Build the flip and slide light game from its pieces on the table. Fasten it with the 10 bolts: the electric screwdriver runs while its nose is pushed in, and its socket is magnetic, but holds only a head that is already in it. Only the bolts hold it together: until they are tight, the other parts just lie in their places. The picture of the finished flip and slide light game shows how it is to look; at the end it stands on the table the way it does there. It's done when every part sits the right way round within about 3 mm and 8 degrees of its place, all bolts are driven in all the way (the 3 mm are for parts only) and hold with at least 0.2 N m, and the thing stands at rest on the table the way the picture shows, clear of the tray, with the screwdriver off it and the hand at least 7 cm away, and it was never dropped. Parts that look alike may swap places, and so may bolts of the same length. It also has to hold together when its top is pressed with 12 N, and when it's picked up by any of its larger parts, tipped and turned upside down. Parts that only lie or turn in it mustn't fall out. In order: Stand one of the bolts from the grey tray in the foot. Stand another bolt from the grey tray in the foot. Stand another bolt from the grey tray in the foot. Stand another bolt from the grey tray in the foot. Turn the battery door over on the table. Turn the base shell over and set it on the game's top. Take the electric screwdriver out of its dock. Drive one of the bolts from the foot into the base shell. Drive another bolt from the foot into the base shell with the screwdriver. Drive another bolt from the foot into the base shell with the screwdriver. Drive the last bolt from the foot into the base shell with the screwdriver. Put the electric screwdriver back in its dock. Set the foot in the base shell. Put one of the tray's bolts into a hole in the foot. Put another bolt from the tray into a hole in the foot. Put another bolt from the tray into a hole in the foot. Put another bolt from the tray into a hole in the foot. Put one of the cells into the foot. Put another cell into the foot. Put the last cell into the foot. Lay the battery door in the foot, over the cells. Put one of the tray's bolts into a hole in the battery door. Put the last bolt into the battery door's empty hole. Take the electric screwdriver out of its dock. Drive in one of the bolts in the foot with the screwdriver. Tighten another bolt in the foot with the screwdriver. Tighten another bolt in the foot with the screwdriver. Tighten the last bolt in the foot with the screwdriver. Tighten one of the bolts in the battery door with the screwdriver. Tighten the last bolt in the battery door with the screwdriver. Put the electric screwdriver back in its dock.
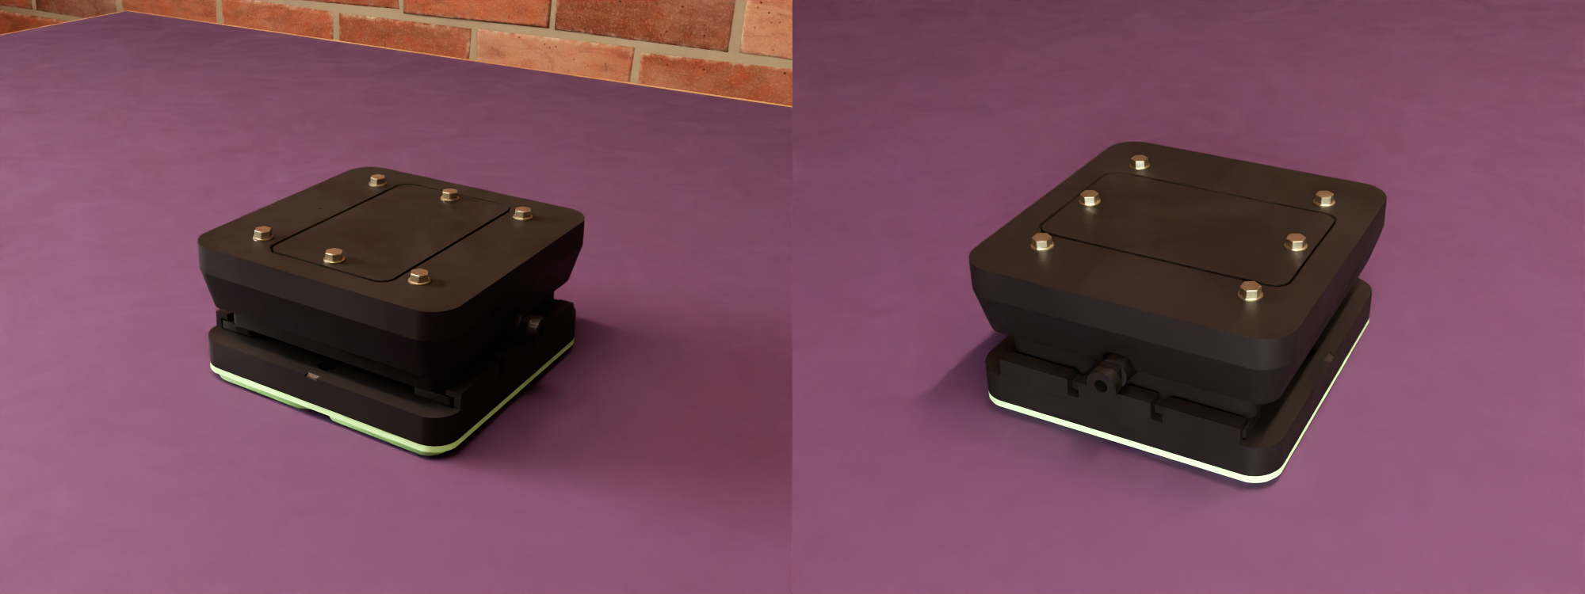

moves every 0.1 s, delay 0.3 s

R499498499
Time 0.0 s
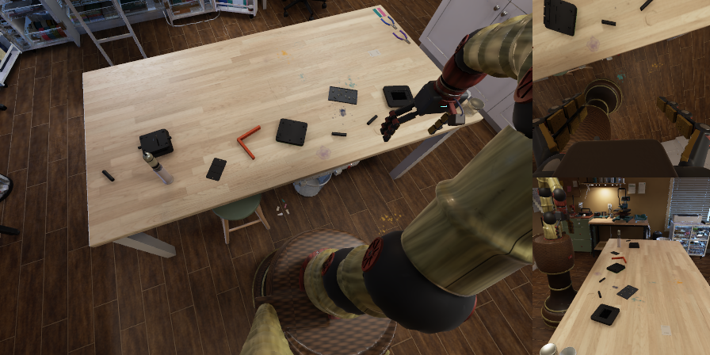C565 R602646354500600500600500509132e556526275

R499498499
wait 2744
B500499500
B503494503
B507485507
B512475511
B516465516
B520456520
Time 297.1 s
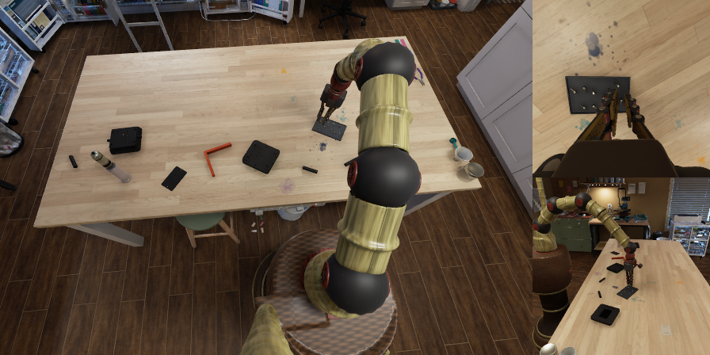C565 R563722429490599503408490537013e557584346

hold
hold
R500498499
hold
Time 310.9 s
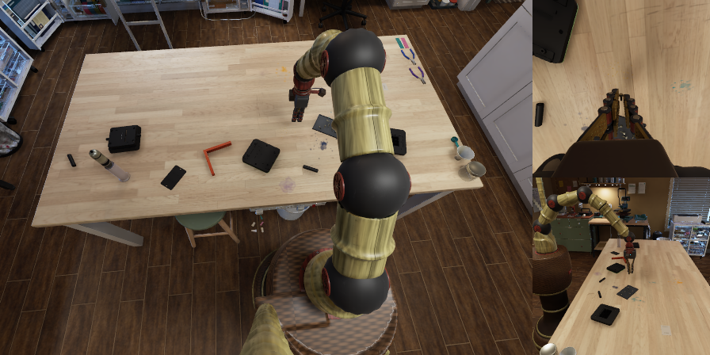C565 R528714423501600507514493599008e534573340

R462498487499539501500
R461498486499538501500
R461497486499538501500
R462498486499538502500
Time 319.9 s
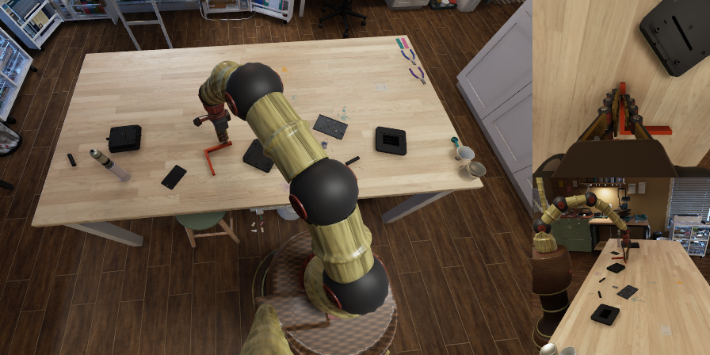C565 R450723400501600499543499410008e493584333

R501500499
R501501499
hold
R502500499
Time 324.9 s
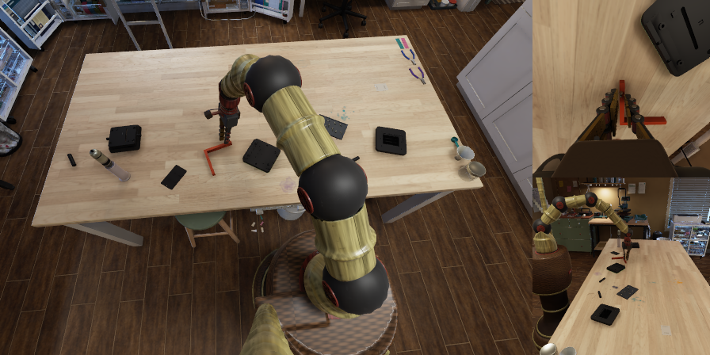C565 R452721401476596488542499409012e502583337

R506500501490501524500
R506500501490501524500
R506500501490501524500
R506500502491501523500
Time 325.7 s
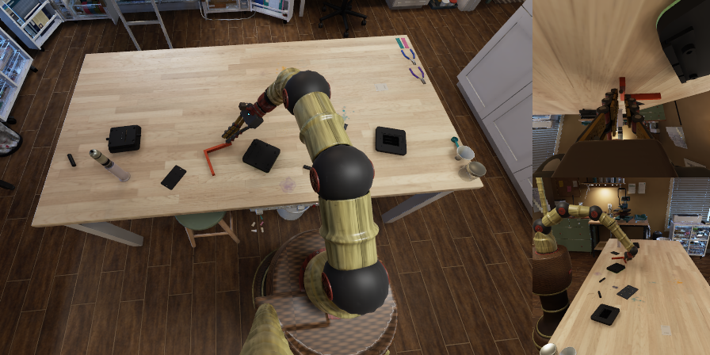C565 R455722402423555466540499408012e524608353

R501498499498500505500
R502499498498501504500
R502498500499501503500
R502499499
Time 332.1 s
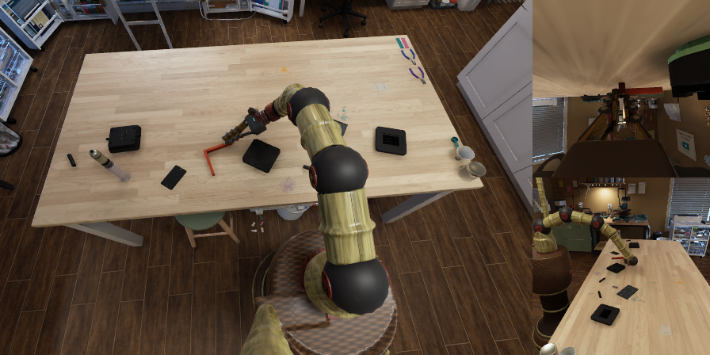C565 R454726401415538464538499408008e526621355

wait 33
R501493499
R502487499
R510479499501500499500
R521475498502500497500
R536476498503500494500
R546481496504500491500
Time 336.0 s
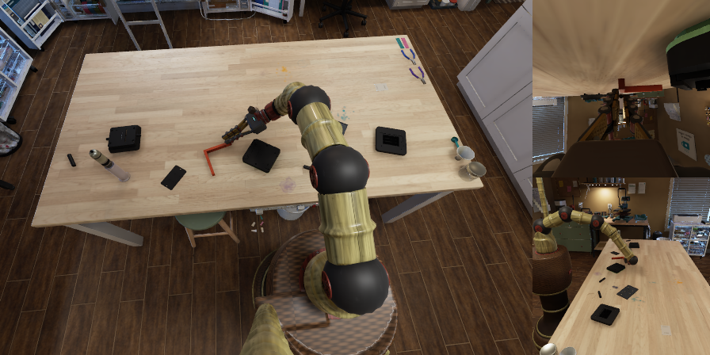C565 R455722401415539464538499408008e527617355

R552486496504500490500
R553489496504499490500
R554493497503499490500
R554496498504499489500
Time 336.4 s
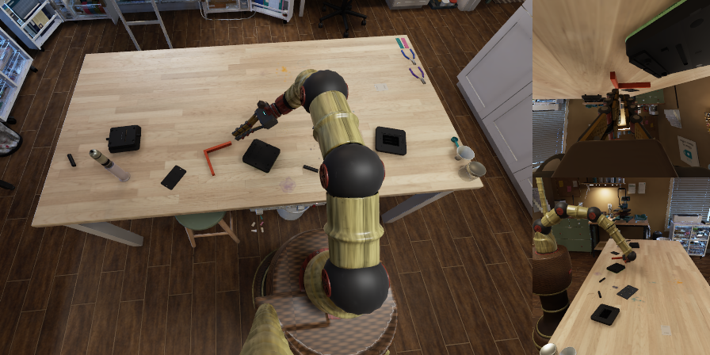C565 R472714400419549468537500407008e535602352

R554496499504499489500
R553496499504499489500
R553496499504499489500
R553497499504499489500
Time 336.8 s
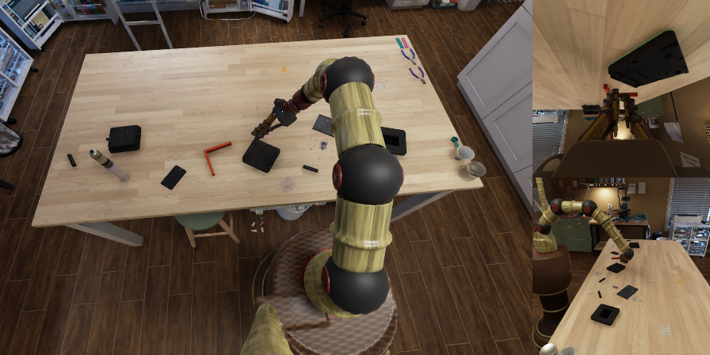C565 R491713400426560470537500407008e542594349

R553497499504499489500
R553498497504500489500
R553498497504500489500
R552497497504500489500
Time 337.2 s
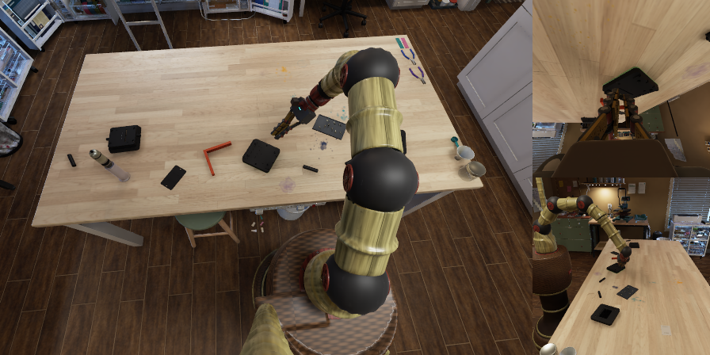C565 R514712399437573474538500407008e552585345

R552497498504499489500
R553498499504499489500
R553499498504499489500
R552497498504500489500
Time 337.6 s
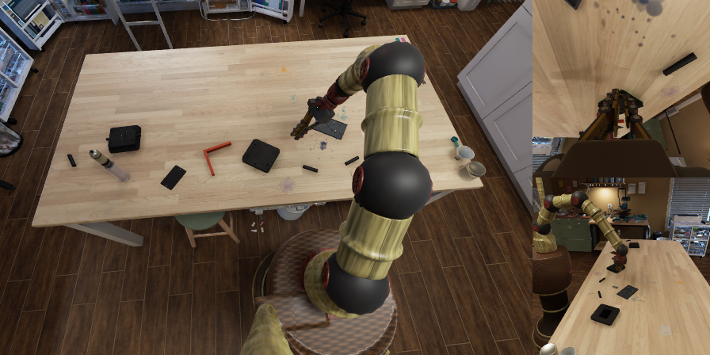C565 R536711399448583479538500407008e559578340

R552497498504500489500
R551498497504500489500
R551498497504500489500
R551498497504500489500
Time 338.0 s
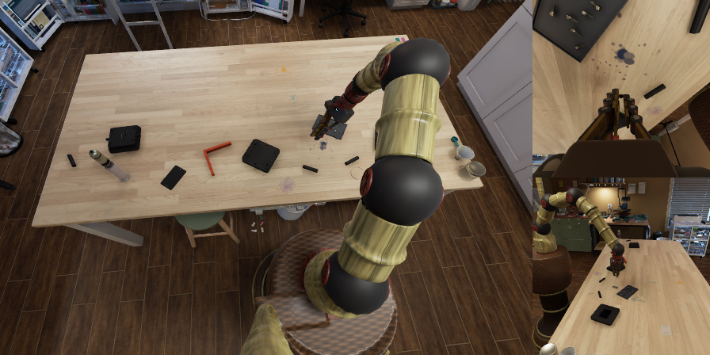C565 R557711398460590484538500407008e566574336

R551498497504499488500
R551498497505499488500
R552498497505500489500
R552498496504500489500
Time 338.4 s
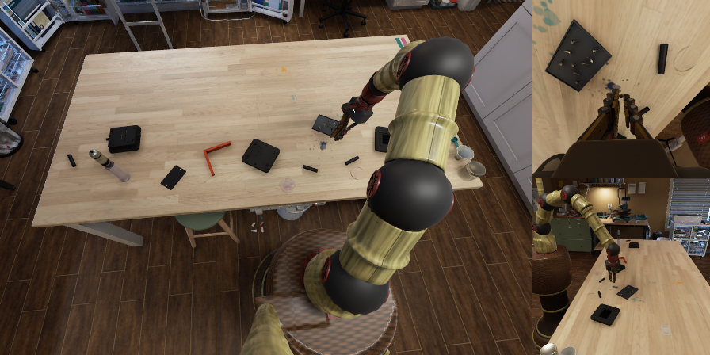C565 R578711397473596489538500407008e572571332

R552498497504500489500
R552499498504500489500
R552501498504500489500
R551502497504500488500
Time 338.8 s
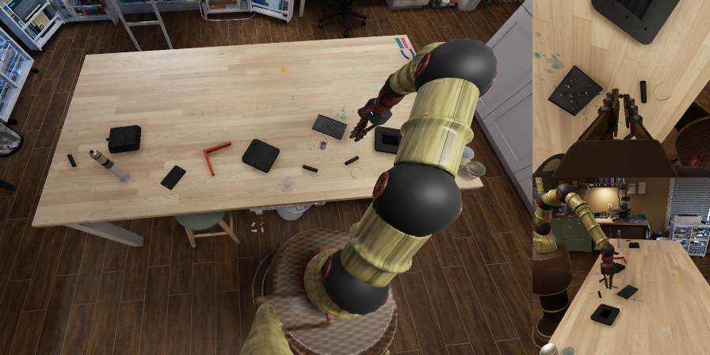C565 R599711396487599495538500407008e577570329

R546504498504500489500
R539504498504500491500
R525505499503500494500
R510504500
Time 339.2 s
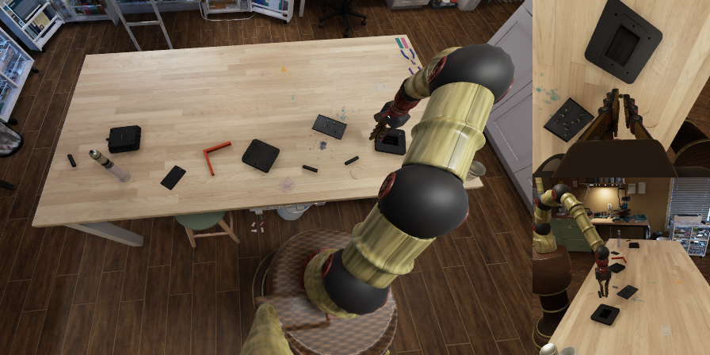C565 R619712395501600501538500407008e583571326

R501504500
R499502500
R500502500500500499500
R500501500
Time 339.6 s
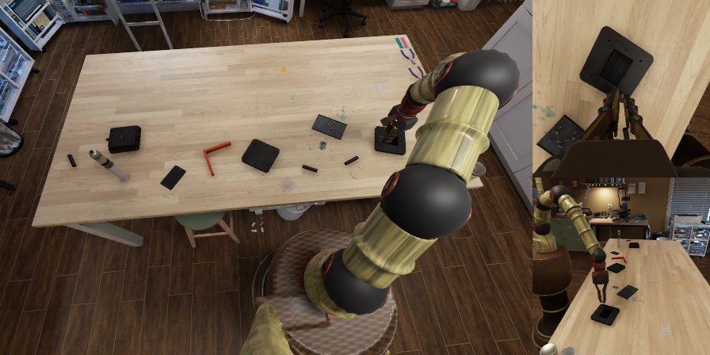C565 R626715395506600503538501407008e585573326

hold
hold
hold
hold
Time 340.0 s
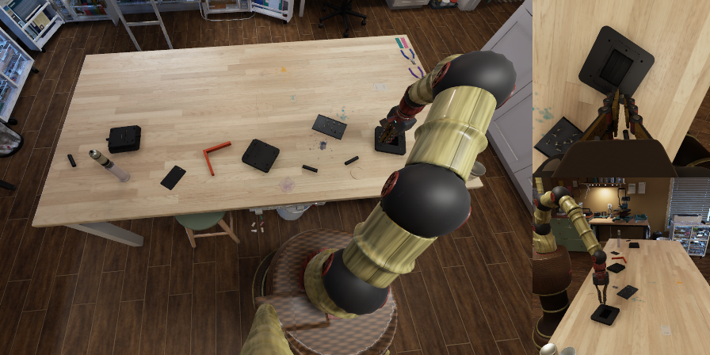C565 R626716395507600503538500407008e585573327

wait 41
R499500499
R498505499
R497508498
R498506498
R498503499
R499502499
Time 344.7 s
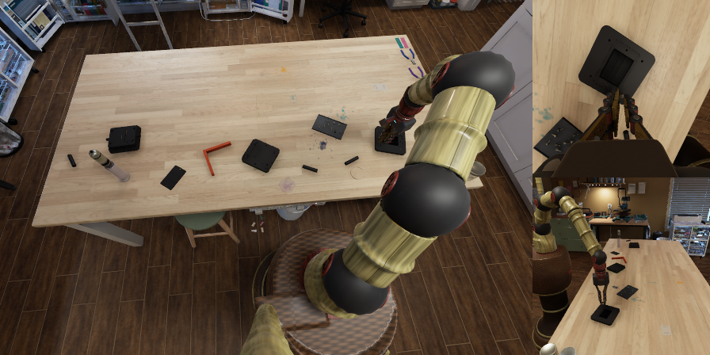C565 R626717396507600503538500407008e585574327

R498502498
hold
R498500499
R499499499
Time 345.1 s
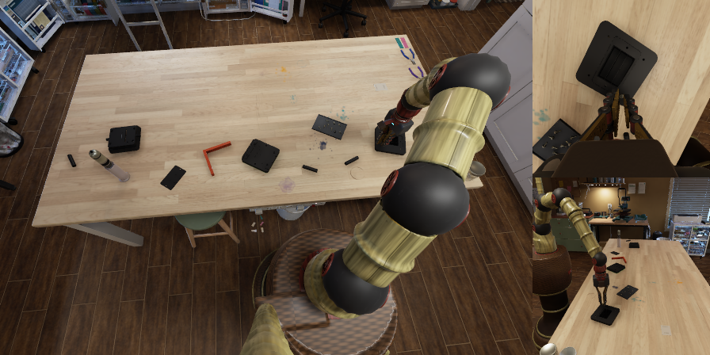C565 R626720395507600503538500407008e586576328

hold
hold
hold
hold
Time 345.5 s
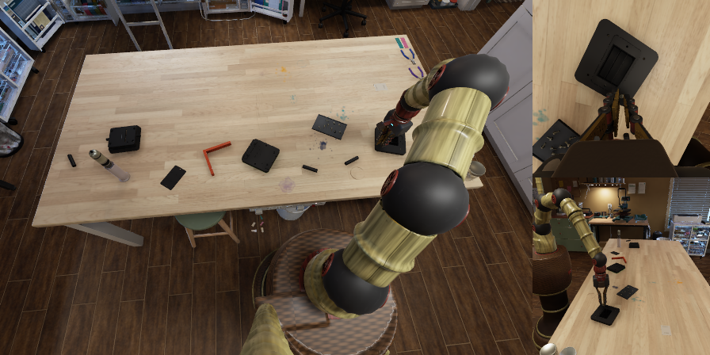C565 R625721395507600503538500407008e585576328

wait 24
R498499499
R497500499
R498501499
R499502499
R500502499
R501502500
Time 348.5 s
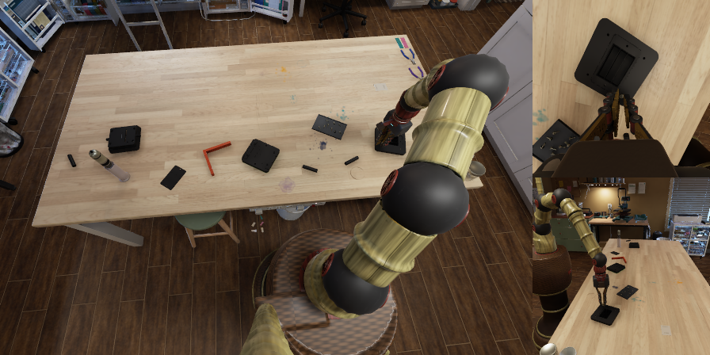C565 R625721395507600503538500407008e585576328

R499498499
R499498499
hold
hold
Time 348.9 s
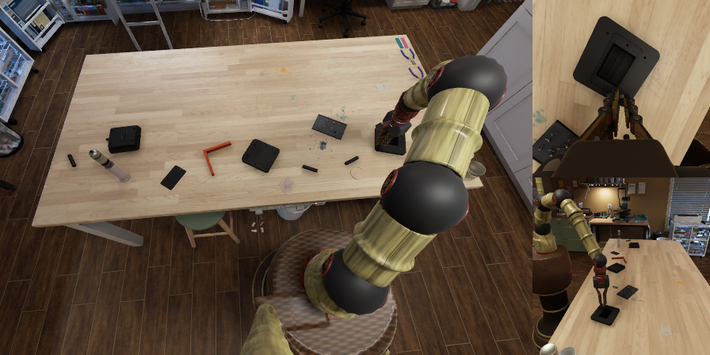C565 R625722395507600503538500407008e586577329

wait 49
R500498500
R500497500
R500496499
hold
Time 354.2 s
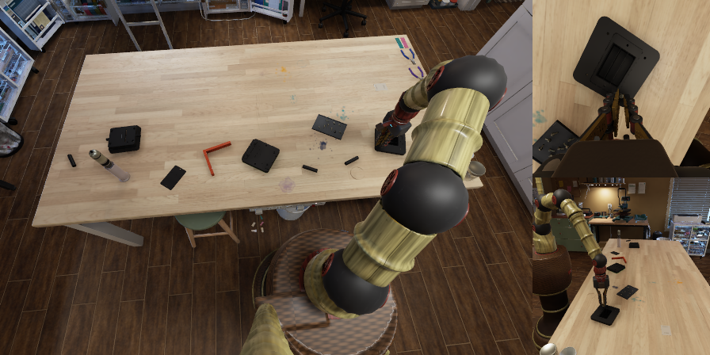C565 R625722395507600503538500407008e586577329

R499498498
R499500498
R499501499
R499502499
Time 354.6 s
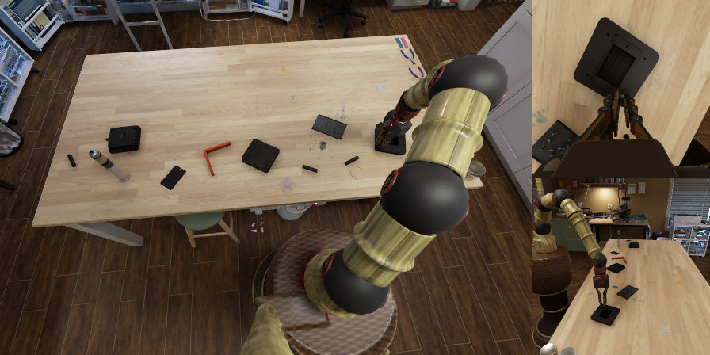C565 R625722395507600503538500407008e586577329

R499501499
R499501499
hold
R499499499
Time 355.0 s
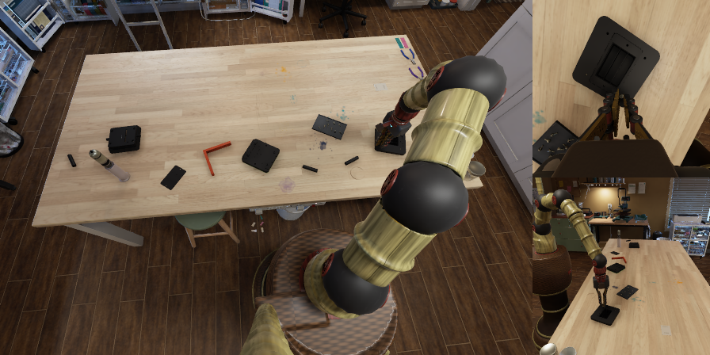C565 R625723395507600503538500407008e586578329

hold
R499498499500500500505
hold
hold
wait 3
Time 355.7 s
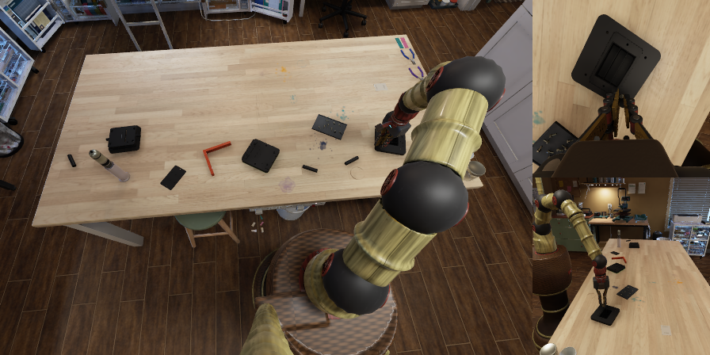C565 R625724395507600503538500407008e586578329

hold
hold
hold
hold
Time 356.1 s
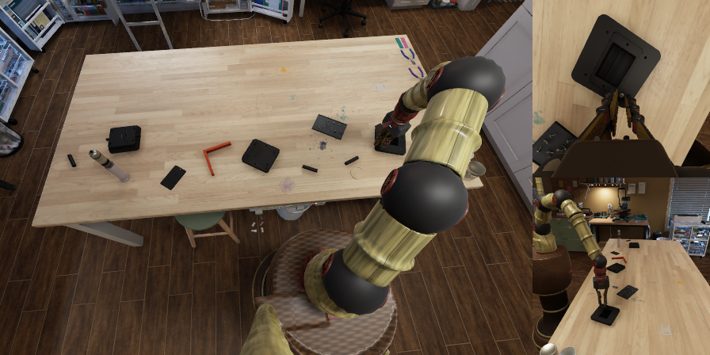C565 R625724395507600503538500407013e586578329

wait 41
R499495499
R499490499500500500514
R500486499500505500500
R501485499500514500500
R501489500500524501500
R500493501500532502500
R500497501499536502500
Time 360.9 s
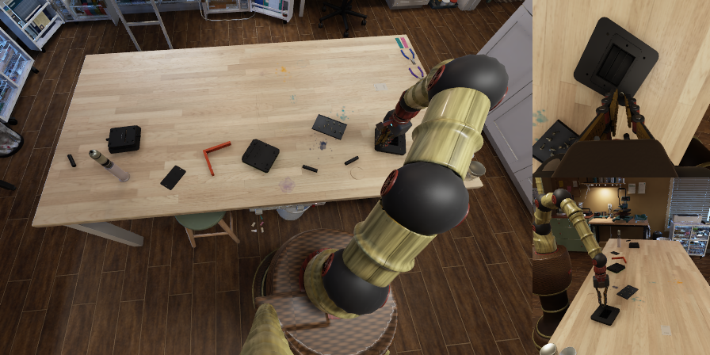C565 R625720395507600502533500406014e585575328

R501498500499538502500
R501498499500538502500
R501497499501537501500
R501497498501537501500
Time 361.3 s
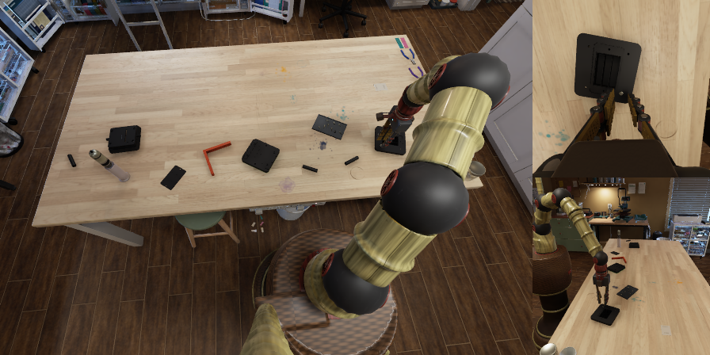C565 R626718396505600499488499401027e586576329

R501498499501537501500
R501498499501535502500
R501499499501531501500
R501498499501523501500
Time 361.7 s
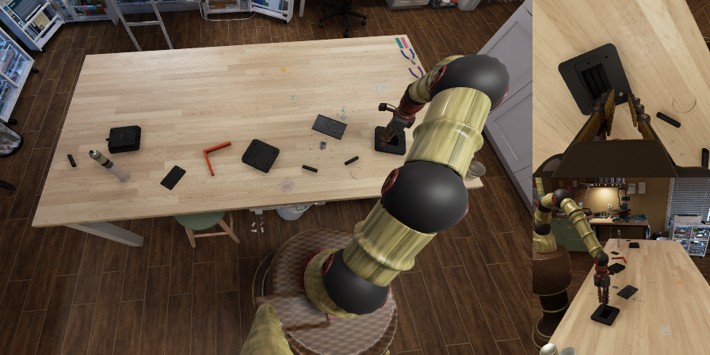C565 R627718396502600498439500421027e587577329

R499498499501513500500
R499498499500506500500
R498498499500503500500
R499498499500502500500
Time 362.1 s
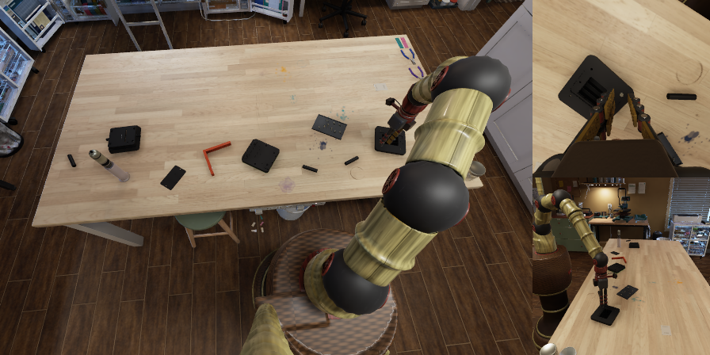C565 R628718396500600498413499450027e588577329

hold
R500498499500501500500
hold
hold
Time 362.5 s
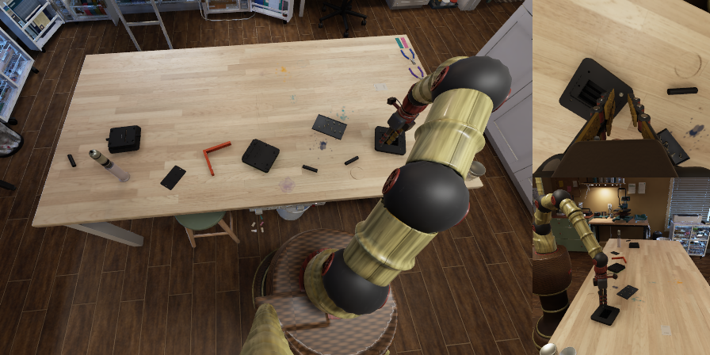C565 R627718396500600498411499454027e588577329

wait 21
R499500498
R498503498
R498507499
R498509500
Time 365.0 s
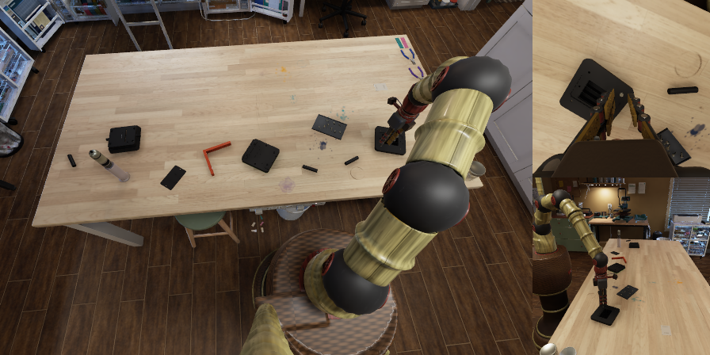C565 R628718396500600498411499455027e588578329

R498508499
R498506498
R499503499
R499500499
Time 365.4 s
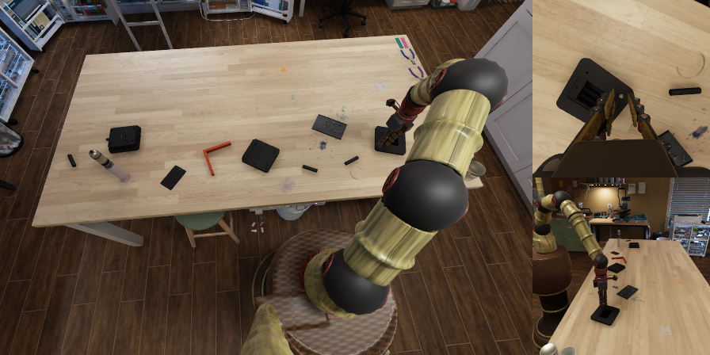C565 R627722396500600498411499455027e588580330

hold
hold
hold
hold
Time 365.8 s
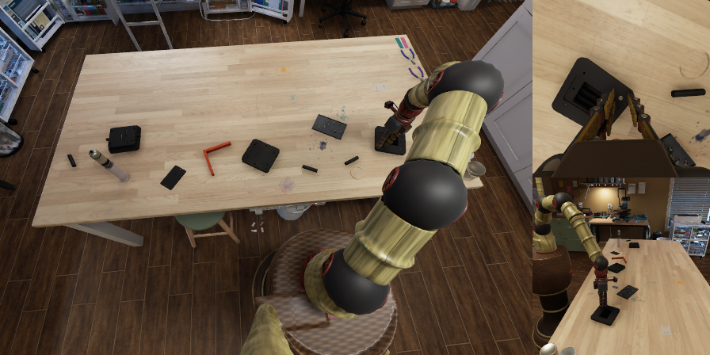C565 R627723396500600498411499455027e589581330

R500498499501500500483
hold
R499498499
hold
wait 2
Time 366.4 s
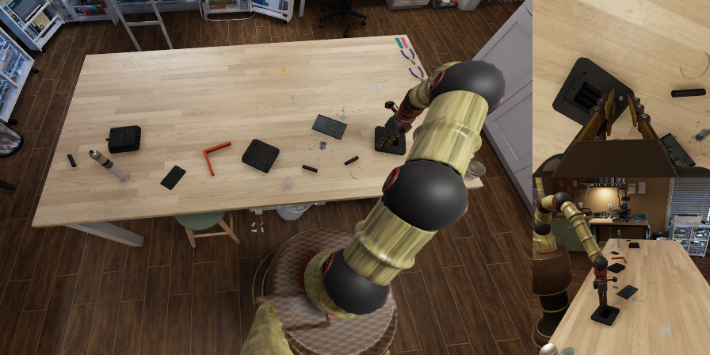C565 R627723396500600499411499455020e589581330

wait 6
R499498499500500500505
hold
hold
hold
hold
hold
